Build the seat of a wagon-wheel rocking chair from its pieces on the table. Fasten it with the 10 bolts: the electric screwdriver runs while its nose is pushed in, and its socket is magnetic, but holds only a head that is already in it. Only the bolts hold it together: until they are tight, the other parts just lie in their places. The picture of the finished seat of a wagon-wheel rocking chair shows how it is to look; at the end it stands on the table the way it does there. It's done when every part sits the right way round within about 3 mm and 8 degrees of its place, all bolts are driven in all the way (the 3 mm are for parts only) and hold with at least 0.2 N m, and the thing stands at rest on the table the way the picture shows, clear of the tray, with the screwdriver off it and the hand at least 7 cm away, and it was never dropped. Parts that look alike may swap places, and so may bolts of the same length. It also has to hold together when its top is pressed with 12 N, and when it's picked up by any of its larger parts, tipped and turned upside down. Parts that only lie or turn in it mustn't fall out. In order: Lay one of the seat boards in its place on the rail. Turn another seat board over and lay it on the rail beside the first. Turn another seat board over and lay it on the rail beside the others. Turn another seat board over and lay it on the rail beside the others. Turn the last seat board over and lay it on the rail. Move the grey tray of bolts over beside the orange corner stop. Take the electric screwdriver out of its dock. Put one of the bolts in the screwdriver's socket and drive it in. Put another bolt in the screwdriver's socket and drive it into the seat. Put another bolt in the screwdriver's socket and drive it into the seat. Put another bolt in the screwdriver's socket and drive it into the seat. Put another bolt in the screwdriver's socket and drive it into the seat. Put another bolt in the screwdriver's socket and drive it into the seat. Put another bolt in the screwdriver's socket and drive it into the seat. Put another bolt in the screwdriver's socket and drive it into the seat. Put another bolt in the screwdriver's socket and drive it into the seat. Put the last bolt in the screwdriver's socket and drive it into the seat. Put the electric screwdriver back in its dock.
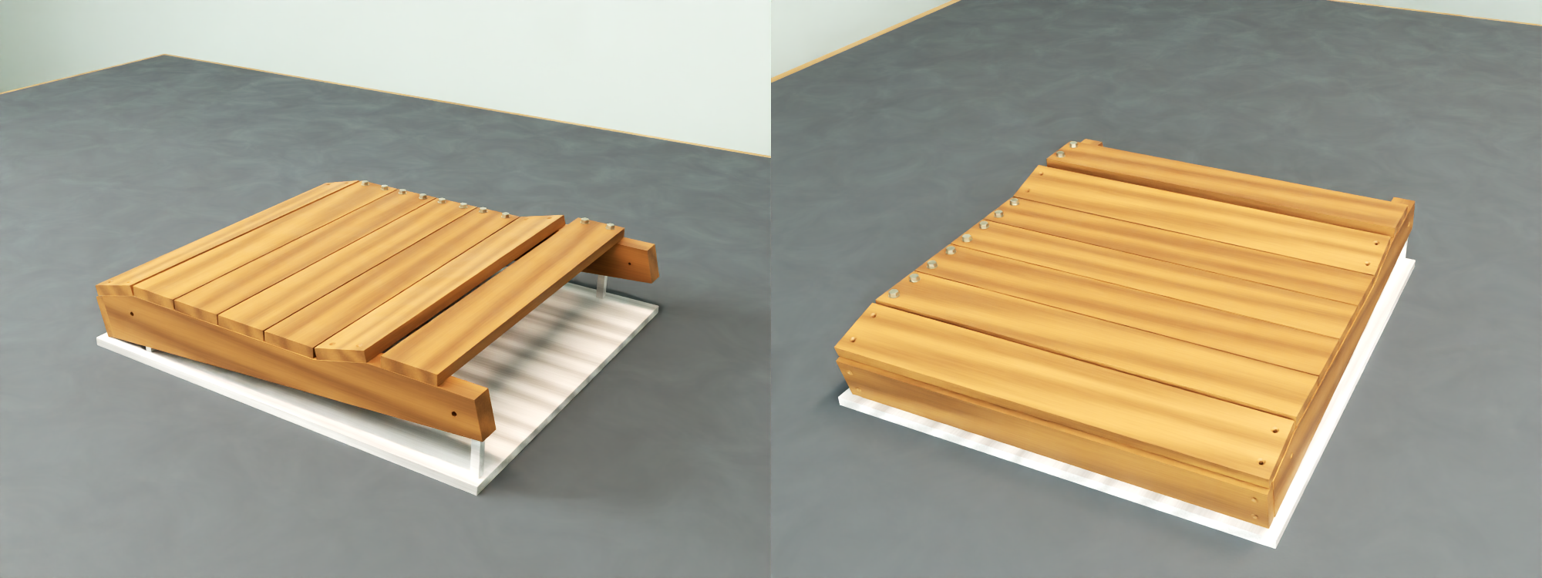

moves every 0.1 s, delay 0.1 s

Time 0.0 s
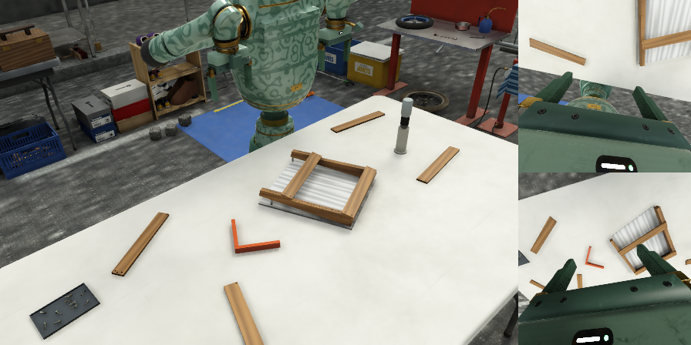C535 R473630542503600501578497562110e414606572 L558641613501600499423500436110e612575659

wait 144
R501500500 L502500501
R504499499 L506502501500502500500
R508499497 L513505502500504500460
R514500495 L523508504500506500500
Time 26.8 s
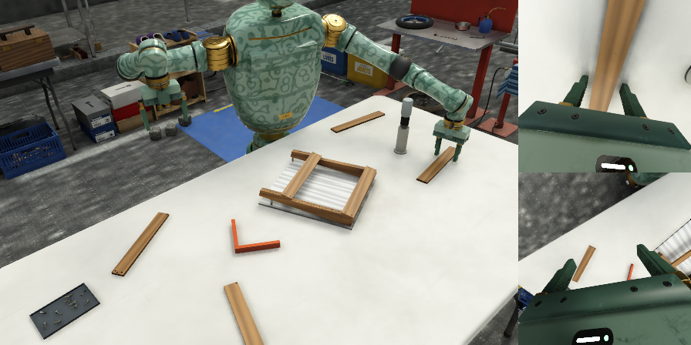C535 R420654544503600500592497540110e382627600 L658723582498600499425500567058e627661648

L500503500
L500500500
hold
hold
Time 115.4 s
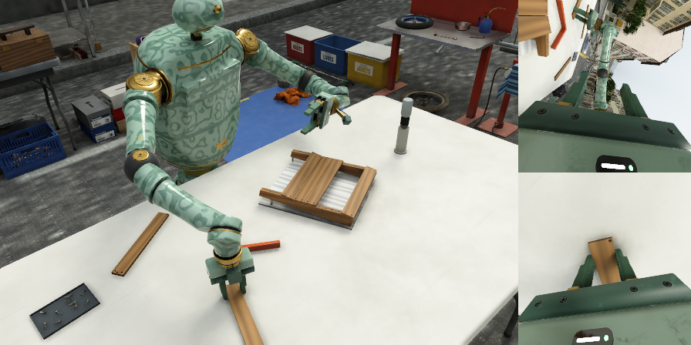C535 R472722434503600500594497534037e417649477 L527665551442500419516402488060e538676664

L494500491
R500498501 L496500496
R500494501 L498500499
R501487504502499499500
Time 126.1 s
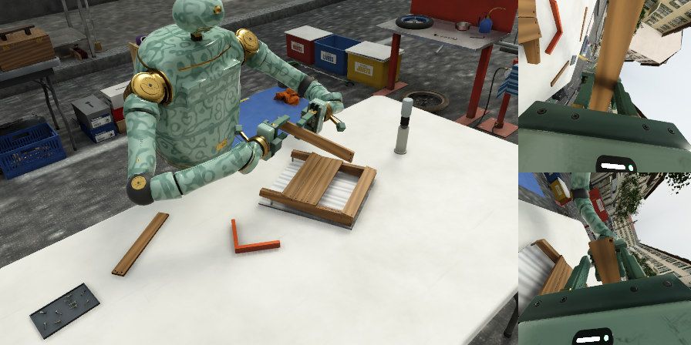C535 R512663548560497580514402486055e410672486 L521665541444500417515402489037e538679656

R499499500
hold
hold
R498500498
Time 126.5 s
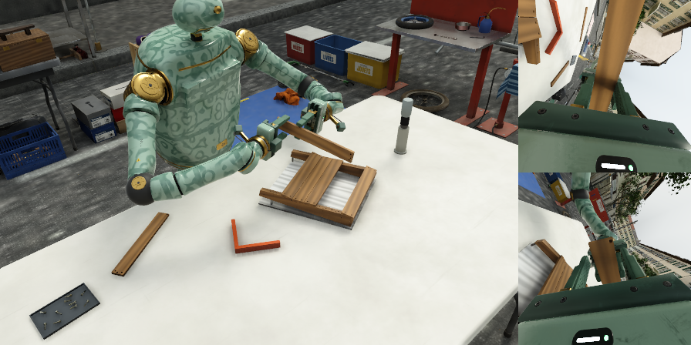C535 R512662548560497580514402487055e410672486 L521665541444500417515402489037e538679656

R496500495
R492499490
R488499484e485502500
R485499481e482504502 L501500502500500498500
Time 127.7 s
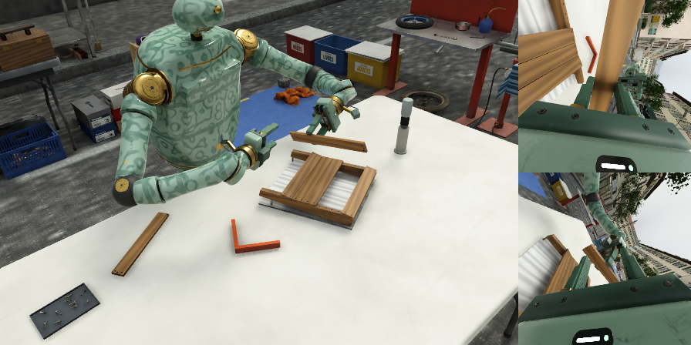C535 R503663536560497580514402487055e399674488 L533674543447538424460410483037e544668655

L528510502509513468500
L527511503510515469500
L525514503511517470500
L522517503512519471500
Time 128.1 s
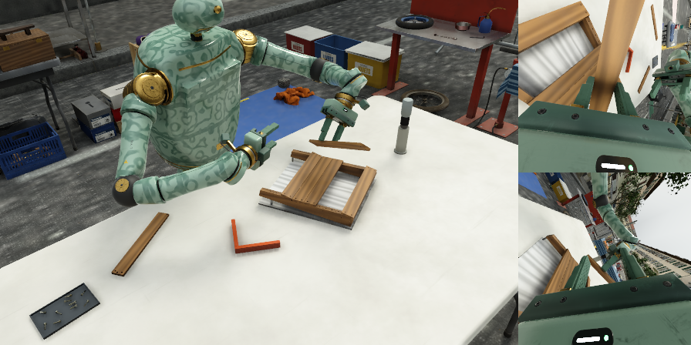C535 R503663536560497580514402487055e400674488 L545679544459570442419442487037e549657645

L519521504512520473500
L516524504514522475500
L514526505515523477500
L513527505516523479500
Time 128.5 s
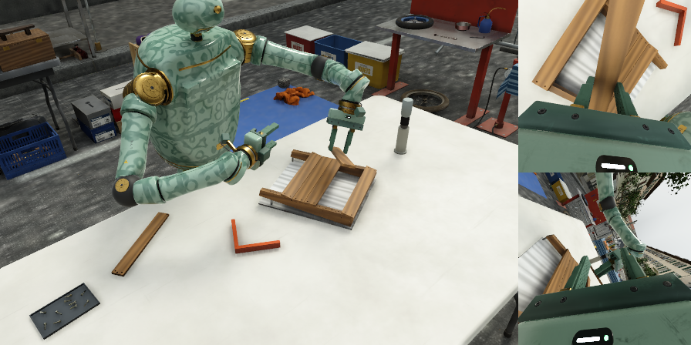C535 R503662536560497580514402487055e400674488 L554689545477592468403479510037e550650634

L511526504516522482500
L508524503514519486500
L505521503511515490500
L502516503507510494500
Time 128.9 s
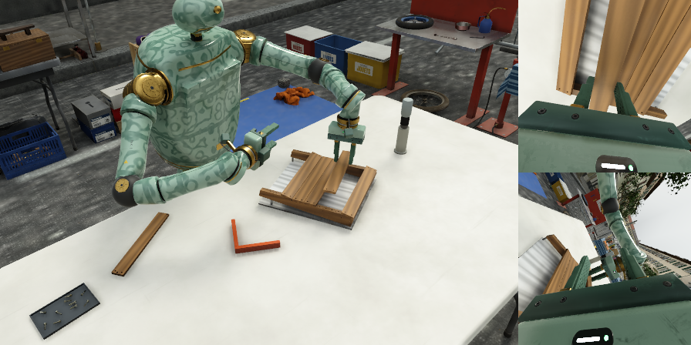C535 R503663536560497580514402487055e400674488 L559700547495600493407498538037e546649622

L500510501504505497500
L499505500
hold
hold
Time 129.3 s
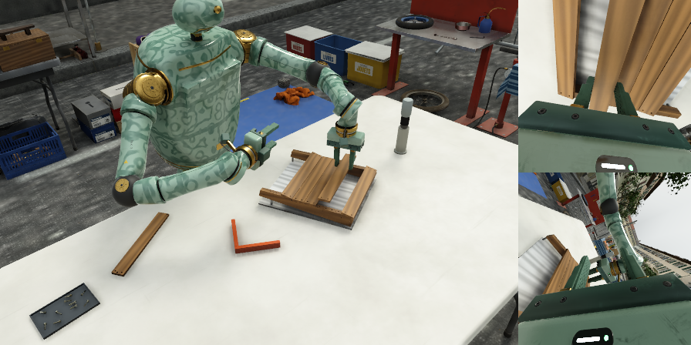C535 R503663536560497580514402487055e400674488 L559704547499600499410500544037e545650619

hold
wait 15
L499502499
L499505497
L498506496
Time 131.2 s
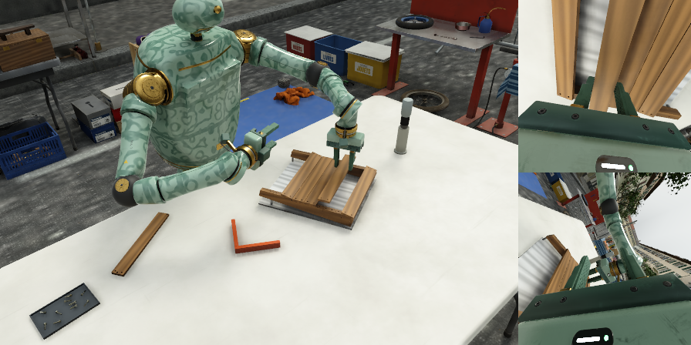C535 R503662536560497580514402487055e400674488 L559705547499600498410500544037e544650618

L498506496
L498506497
L499506499
L499504500
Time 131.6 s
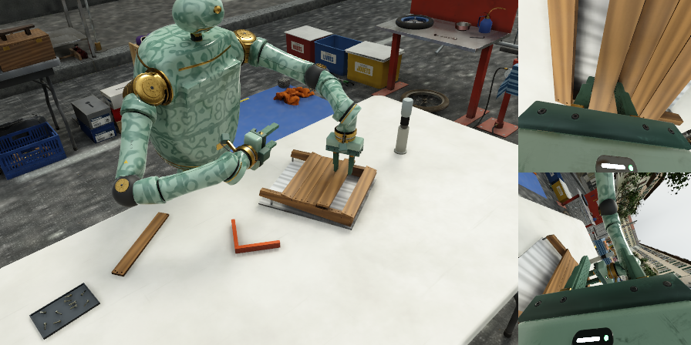C535 R503663536560497580514402487055e400674488 L558708545499600498410500544037e543652617

L498503501
hold
hold
hold
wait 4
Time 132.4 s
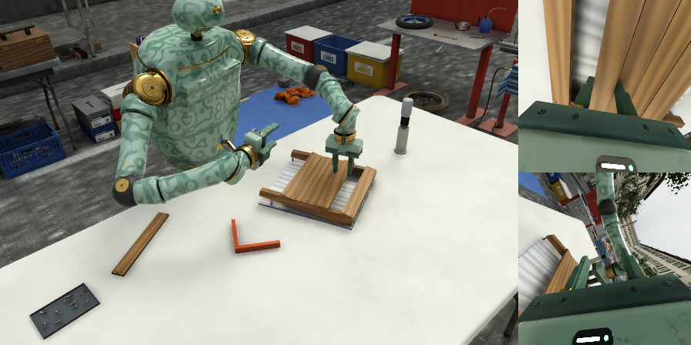C535 R503663536560497580514402487055e400674488 L558709545499600498410500544037e543653617

L500499500500500500514
L500499500500500500504
hold
hold
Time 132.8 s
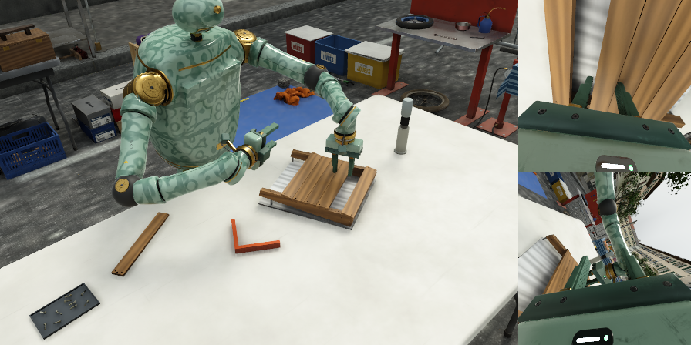C535 R503663536560497580514402487055e400674488 L558709545499600498410500544041e543653617

L499500501499500500504
hold
hold
L500497500
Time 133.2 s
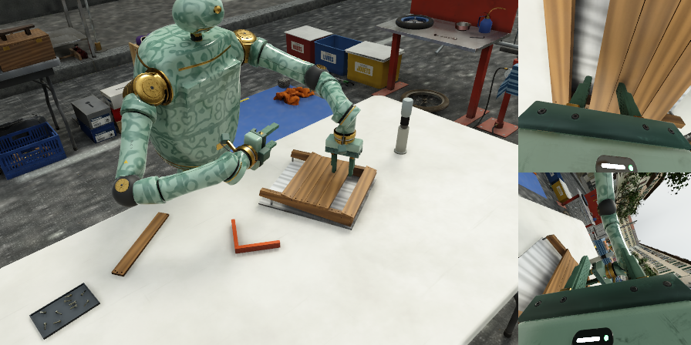C535 R503662536560497580514402487055e400674488 L558709545499600498410500544045e543653617

L499494500
L499487499
L499479498
L497469496
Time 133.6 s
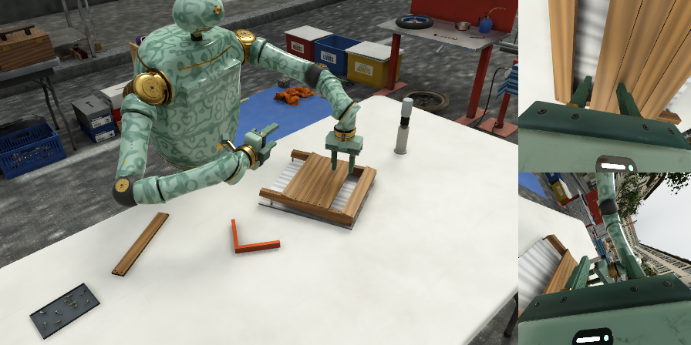C535 R503663536560497580514402487055e400674488 L558705545499600498410500544045e543652617

L496462495
L496461494
L497466494
L498475495
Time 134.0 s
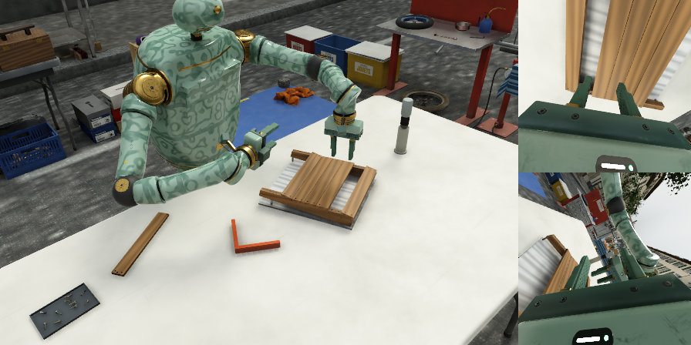C535 R503662536560497580514402487055e400674488 L556690543499600497410501544045e544643615

L498484497
L498492499
hold
hold
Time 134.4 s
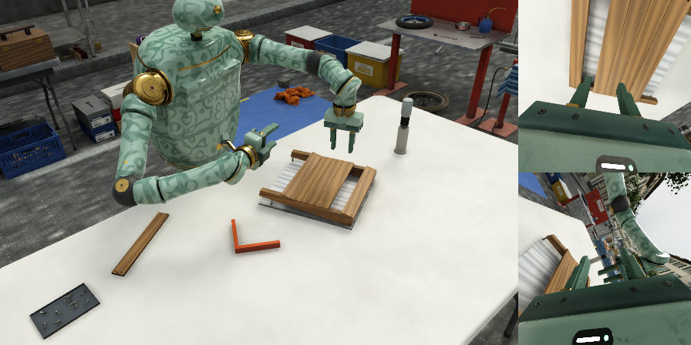C535 R503663536560497580514402487055e400674488 L555684541499600498410500544045e544638613

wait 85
R499498501
R500495501
R499492498499500500500
R497492494496500501500
R494494487493500503514
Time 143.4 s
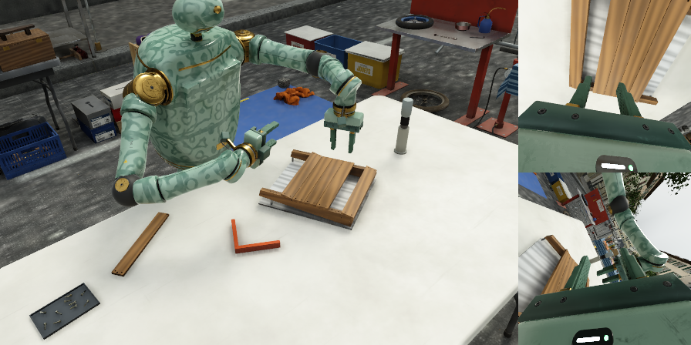C535 R503661536560498580514402487055e400673487 L556684541499600498410500544045e544638613

R491500478489500504500
R488507469486499504500
R485515462483498505500
R483521458482498506500
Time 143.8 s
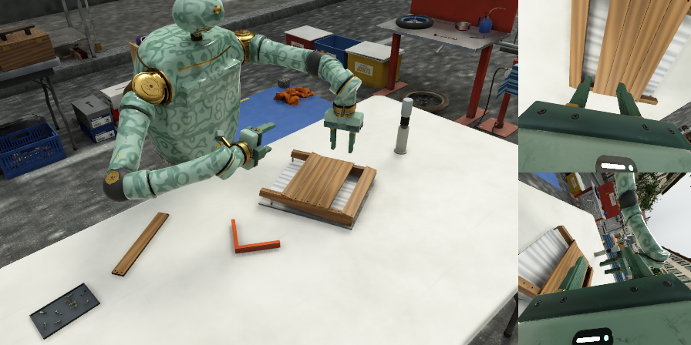C535 R499661527559514579519402502069e396665483 L555684541499600498410500544045e544638613

R482524457482498506500
R482525456482498506500
R483524456481498507500
R483524456481497507500
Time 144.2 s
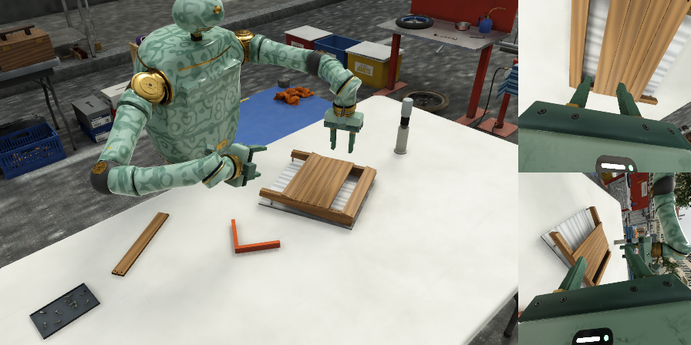C535 R491671508555540574528408529069e391657480 L555684541499600498410500544045e544638613

R482524455482496507500
R481524454482496507500
R480524454481496508500
R480523454482496508500
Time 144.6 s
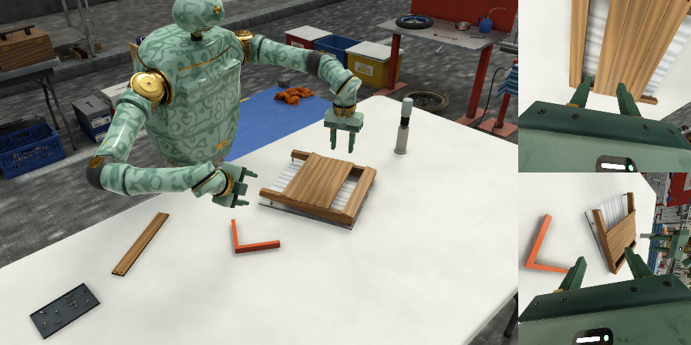C535 R483681488546564562535423554069e391652479 L555684541499600498410500544045e544638613

R480523454482496508500
R481524453482495508500
R481523453482495508500
R480523453482495509500
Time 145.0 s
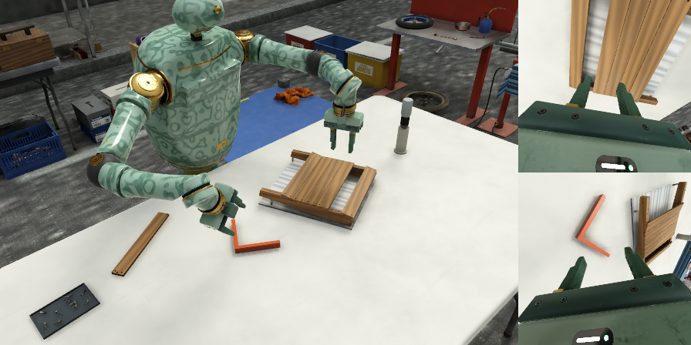C535 R474692468533583545539444574069e393651478 L555684541499600498410500544045e544638613

R480522453482495509500
R480522453483495509500
R481521454483495510500
R483519457484495510500
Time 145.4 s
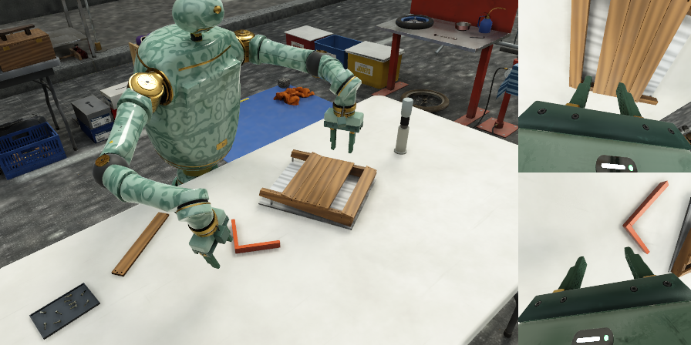C535 R464701447519595525539470587069e397651477 L555684541499600498410500544045e544638613

R485517463486495508500
R488513471489496506500
R492508481492497505500
R496505489495498503500
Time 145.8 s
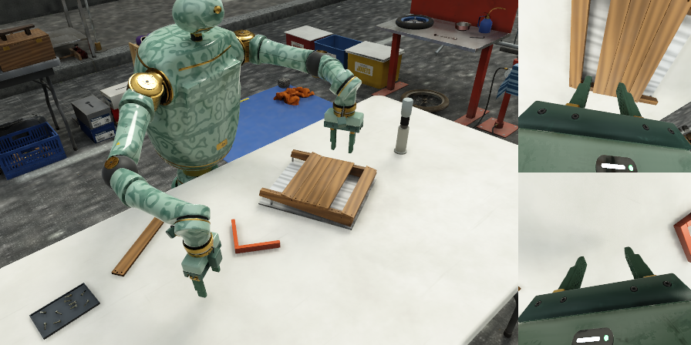C535 R457709431505600507535492593069e402653477 L555684541499600498410500544045e544638613

hold
R500500499
hold
hold
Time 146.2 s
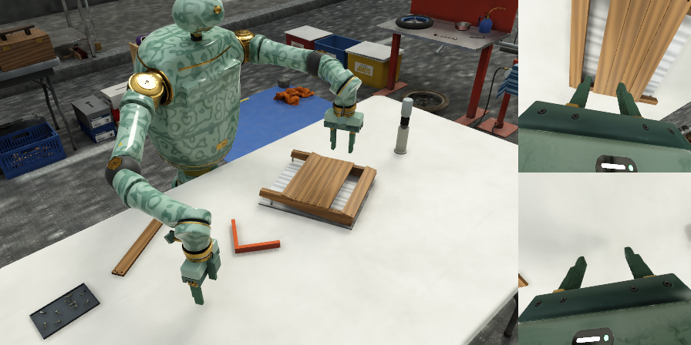C535 R456710428502600503533496594069e403653478 L555684541499600498410500544045e544638613

hold
R500500501 B500498500
B498493500
B496487500
B494480499
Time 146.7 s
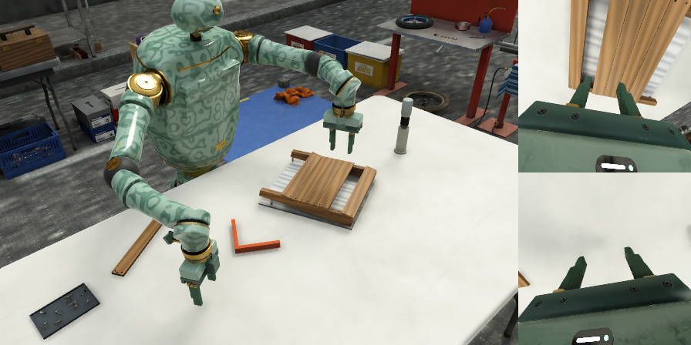C535 R455710427502600503533497594069e402653477 L554684540499600498410500544045e543638612

B493473499
B491468500
B489462500
B488458499
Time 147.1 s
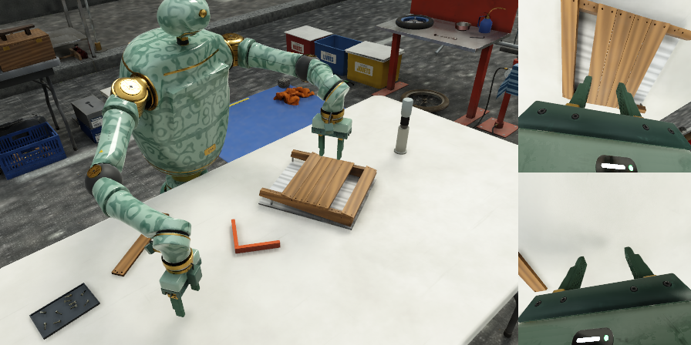C535 R444711418502600503534497594069e393653469 L544684532499600498410500544045e534638605

B487454499
B487452499
B487452499
B487452499
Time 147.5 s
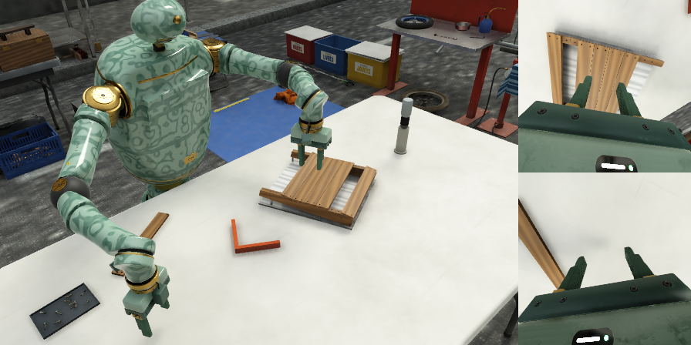C535 R427710405502600503534496594069e376653457 L526684518499600498410500544045e518638592

L500499501 B487452499
B487454499
B488457499
B489462499
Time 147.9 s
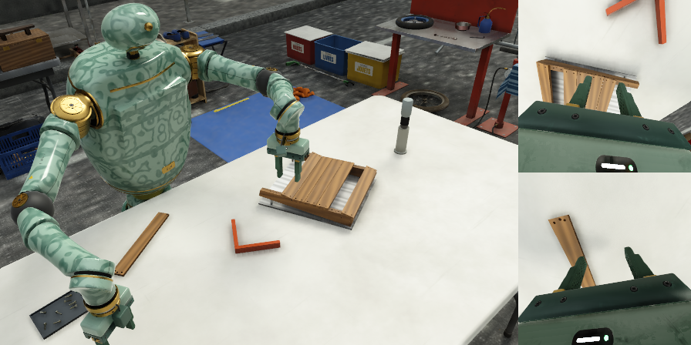C535 R409711392503600503534496594069e359653443 L509684504499600498410500544045e501638578

B490467499
B492472499
B494478499
B496485500
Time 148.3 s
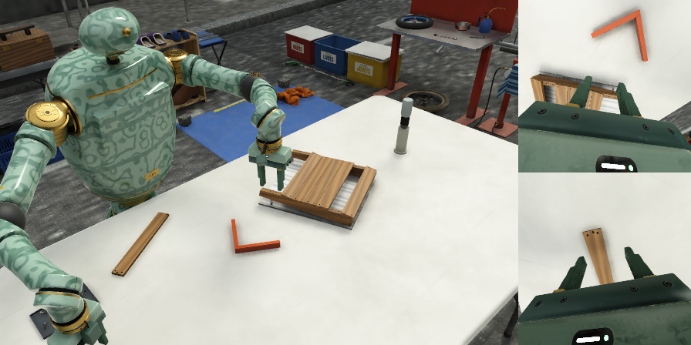C535 R397710383503600503534496594069e346653434 L498684495499600498411500545045e488638568

B498493500
L501500501500500501500
hold
hold
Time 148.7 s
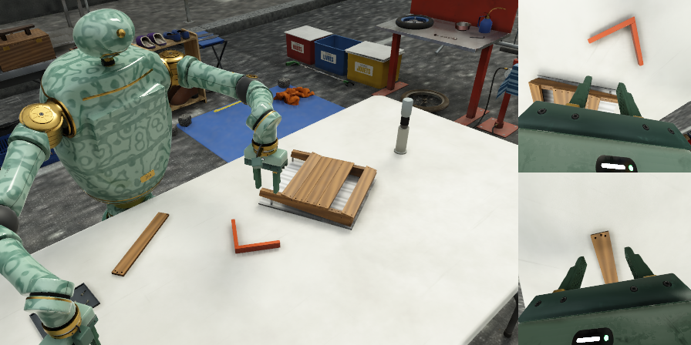C535 R395710381502600503534496594069e343653431 L496684494499600498411500545045e485638565

hold
L499499501
hold
hold
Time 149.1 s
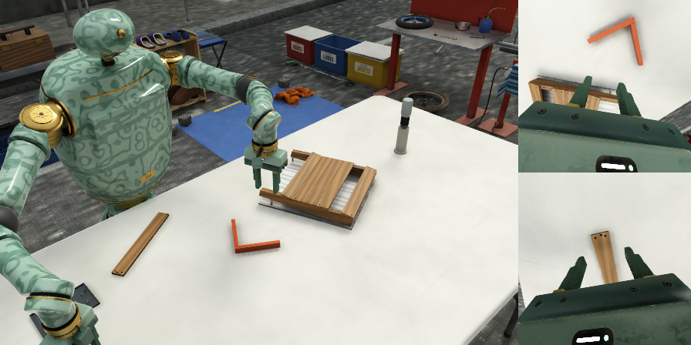C535 R395710381502600503534496594069e343653431 L496684494498600498411500545045e485638565

hold
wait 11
R500502500
R500507500
R500511499
